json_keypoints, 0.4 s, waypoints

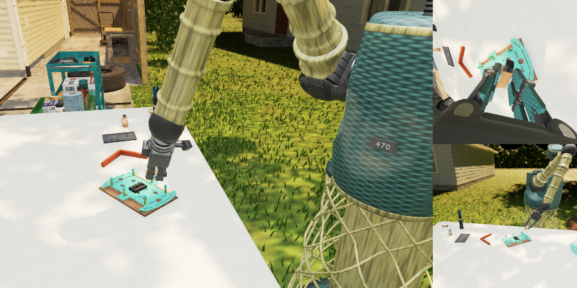R 463 -527 132, -21 -52 -83, 61 59 -53, 25. Base. Camera 983 183 599, -68 -61 -40, -68 73 3
{"arm": {"points": [487.4, -464.7, 231.7, 448.9, -540.6, 144.2, 476.2, -513.9, 120.5]}, "base": [0.0, 0.0, 0.000]}

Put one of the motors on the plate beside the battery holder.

{"arm": {"points": [446.5, -561.1, 231.9, 421.3, -617.6, 127.7, 452.5, -606.2, 119.6]}}
